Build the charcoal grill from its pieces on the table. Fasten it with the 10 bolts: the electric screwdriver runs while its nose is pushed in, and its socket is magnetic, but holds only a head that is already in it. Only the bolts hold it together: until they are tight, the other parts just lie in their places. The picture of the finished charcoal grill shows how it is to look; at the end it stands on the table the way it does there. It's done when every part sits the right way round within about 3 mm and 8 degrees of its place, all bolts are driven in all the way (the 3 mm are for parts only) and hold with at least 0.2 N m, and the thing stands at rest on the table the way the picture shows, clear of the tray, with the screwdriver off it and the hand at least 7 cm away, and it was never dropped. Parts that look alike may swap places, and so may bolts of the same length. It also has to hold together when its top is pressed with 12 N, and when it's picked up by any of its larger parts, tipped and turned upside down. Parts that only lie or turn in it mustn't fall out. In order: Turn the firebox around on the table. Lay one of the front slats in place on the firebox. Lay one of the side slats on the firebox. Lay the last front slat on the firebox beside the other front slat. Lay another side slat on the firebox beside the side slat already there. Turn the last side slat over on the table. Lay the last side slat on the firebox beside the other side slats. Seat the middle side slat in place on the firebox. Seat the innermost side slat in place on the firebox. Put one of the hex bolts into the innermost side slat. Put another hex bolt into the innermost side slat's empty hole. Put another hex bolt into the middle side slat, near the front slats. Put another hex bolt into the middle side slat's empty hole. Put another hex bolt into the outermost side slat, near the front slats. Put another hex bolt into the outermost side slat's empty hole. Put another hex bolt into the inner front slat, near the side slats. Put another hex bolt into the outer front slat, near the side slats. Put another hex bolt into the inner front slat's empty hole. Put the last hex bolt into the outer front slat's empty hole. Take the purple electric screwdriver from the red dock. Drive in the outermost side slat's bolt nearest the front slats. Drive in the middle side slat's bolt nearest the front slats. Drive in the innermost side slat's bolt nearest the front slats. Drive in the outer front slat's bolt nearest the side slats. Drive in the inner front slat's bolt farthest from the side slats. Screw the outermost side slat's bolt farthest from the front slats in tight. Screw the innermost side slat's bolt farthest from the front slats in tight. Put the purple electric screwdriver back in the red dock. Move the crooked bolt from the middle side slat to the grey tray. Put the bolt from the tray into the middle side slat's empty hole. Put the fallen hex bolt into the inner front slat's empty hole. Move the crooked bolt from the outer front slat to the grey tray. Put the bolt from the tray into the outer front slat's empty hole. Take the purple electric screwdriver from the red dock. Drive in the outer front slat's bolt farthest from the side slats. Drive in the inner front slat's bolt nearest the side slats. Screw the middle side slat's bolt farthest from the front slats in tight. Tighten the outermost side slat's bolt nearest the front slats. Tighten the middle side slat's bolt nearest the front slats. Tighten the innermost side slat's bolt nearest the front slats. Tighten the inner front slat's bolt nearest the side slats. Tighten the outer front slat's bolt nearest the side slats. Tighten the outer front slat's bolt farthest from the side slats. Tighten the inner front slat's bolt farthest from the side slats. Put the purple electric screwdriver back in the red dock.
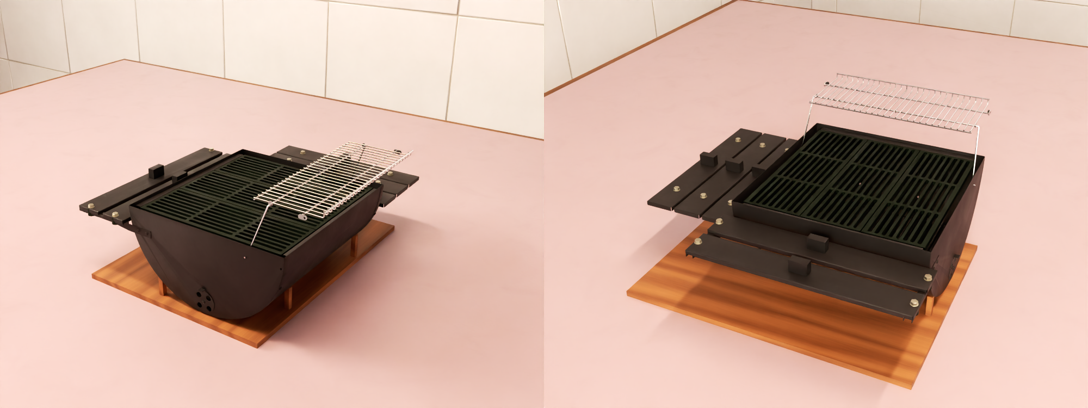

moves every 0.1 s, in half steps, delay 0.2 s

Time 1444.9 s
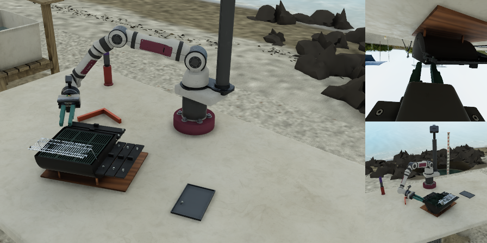C529 R397683570508525404600499508019

R551456473520456519500
R562476469526444525500
R568496468528436526497
R571506468525432526500
R568508468521432528500
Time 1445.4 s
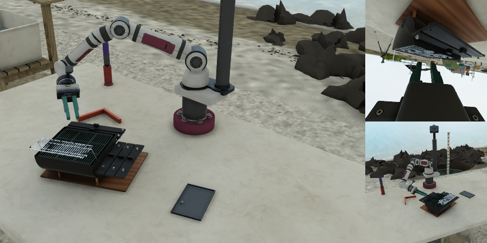C529 R410675563538546419588511547019

R566508471518430528497
R563508474517430527500
R560508475514430527497
R557508472511430527500
R554508472511428525500
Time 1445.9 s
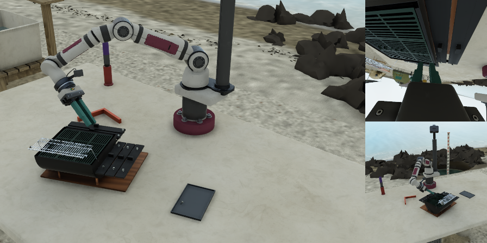C529 R428677556561569461539517590010

R554506472509428523500
R553506474506428521500
R551506473505428519500
R549506473503428518503
R546504473503428518500
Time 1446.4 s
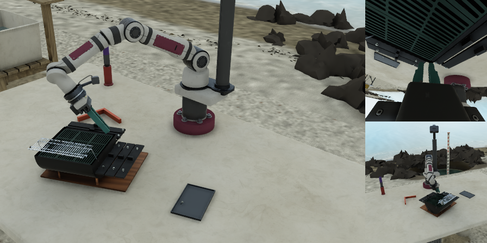C529 R442679549555584506472512595010

R544504472502428517500
R544504469502428517500
R542504468503426515497
R540502468503426513500
R541502466501426511500
